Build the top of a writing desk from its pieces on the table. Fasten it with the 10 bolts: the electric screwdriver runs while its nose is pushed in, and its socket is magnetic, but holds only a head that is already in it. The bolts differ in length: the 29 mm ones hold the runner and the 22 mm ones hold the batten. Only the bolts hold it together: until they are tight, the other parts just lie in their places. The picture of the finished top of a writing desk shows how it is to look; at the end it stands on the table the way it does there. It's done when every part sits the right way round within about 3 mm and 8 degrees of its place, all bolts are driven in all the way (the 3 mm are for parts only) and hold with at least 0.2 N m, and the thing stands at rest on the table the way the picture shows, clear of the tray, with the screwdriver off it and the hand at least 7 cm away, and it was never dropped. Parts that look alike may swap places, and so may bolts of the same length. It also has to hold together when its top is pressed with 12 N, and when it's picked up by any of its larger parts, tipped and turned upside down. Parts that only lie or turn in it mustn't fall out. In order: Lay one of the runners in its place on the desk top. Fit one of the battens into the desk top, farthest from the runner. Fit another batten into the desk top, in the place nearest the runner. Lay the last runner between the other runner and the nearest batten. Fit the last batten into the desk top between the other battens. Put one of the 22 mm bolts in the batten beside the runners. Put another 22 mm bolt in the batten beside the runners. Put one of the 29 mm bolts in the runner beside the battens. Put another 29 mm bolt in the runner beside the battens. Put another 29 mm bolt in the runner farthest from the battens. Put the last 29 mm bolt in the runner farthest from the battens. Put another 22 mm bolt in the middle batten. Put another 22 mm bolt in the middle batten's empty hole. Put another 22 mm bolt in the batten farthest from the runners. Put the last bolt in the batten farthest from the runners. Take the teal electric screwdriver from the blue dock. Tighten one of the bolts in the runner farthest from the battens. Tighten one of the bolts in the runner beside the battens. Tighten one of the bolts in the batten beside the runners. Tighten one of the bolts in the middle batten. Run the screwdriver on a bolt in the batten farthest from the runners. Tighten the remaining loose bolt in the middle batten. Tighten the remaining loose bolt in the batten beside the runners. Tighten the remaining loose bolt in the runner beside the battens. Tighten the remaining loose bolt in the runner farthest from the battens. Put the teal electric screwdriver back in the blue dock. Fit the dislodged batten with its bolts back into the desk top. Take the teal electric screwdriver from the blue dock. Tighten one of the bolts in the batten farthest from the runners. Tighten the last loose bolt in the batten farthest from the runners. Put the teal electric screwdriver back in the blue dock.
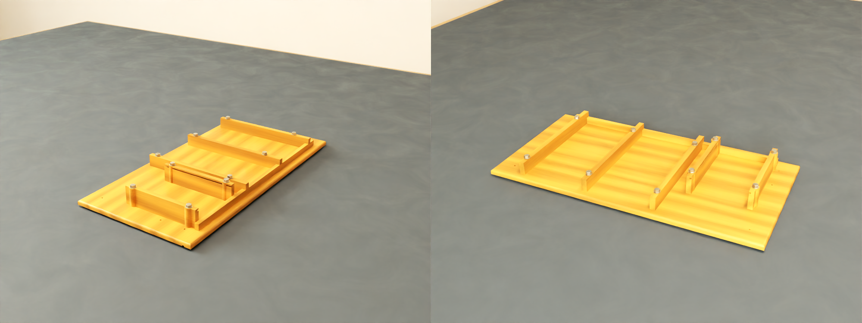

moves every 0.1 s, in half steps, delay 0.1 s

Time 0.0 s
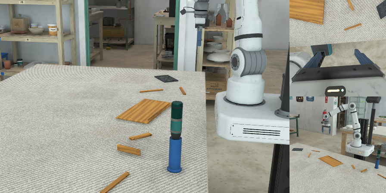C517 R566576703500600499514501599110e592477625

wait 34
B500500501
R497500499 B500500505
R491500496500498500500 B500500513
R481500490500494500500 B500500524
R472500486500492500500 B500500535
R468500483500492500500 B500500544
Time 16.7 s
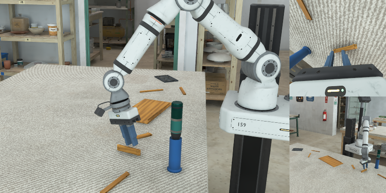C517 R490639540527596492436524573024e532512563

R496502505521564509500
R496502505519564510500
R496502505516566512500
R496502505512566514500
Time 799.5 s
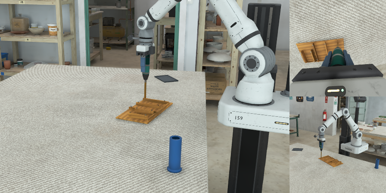C517 R499608686500600499543501590035e561495640

hold
hold
hold
hold
hold
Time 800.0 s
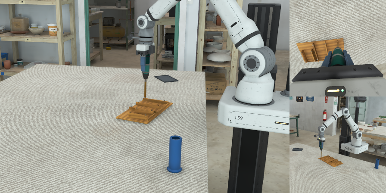C517 R499607686500600499543501590035e561495640

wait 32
R502492499
R502482499
R502472492
R503466480
R505466456
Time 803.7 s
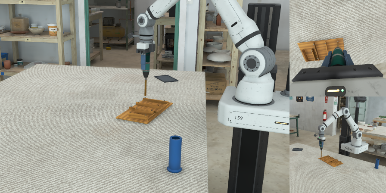C517 R499604686500600499543501590035e562493639

R507470430
R510476407
R514480396
R515482391
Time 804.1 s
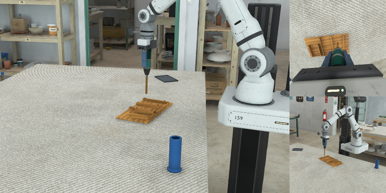C517 R500598672500600500543500590035e567487630

R512482390
R513482392
R517482395
R519480394
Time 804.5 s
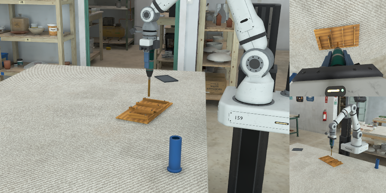C517 R503595649500600500543500590035e574481618

R520478391
R518478387
R515480387
R513484388
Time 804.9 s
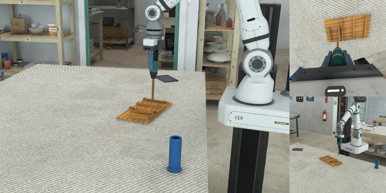C517 R507591626500600500543500590035e582477609

R515488391
R519486394
R521484397499500498500
R521484397
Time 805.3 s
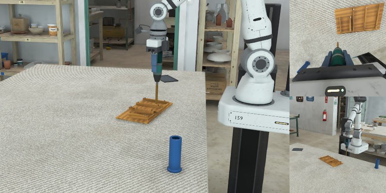C517 R511588603500600500543500590035e589476602

R517486395
R515486391
R512486390
R511484389
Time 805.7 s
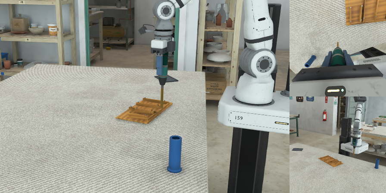C517 R515586581500600500543500590035e592475598

R513482388
R513478388
R512476390
R511476391
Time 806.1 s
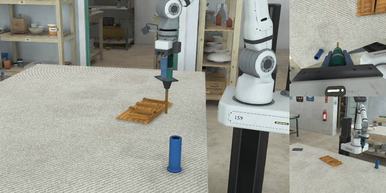C517 R518581555500600500543500590035e591476592

R512478390
R512480393
R509488401
R508494411
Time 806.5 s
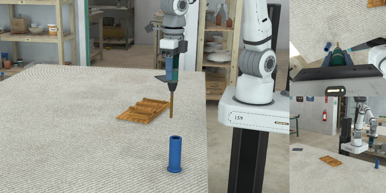C517 R521578532500600500543500590035e587478584

R509498422
R509504433
R507512446
R505526463
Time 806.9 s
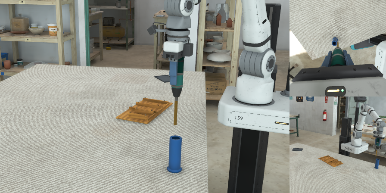C517 R523578518500600500543500590035e584480578

R504542482
R502556492
R501566497
R500570500
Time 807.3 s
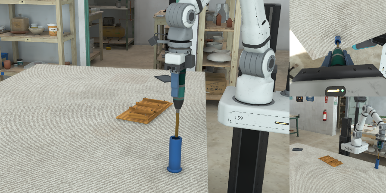C517 R523587513500600500543500590035e581482573

R502572503
R503568501
R503562496
R503548496
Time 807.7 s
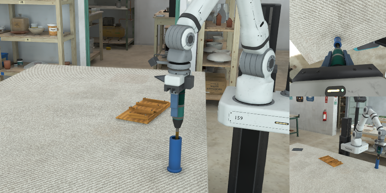C517 R524604512500600500543500590035e575487566

R501532502
R500518504
R499512503
R499514503
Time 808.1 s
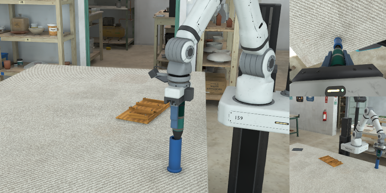C517 R524610512500600499543501590035e573488564

R499516503
hold
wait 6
R497514504
R497510504
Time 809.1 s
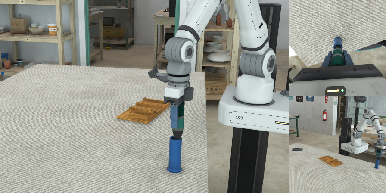C517 R524610512501600499543501590035e573488564

R497504504
R497500504
R498494505
R499492503
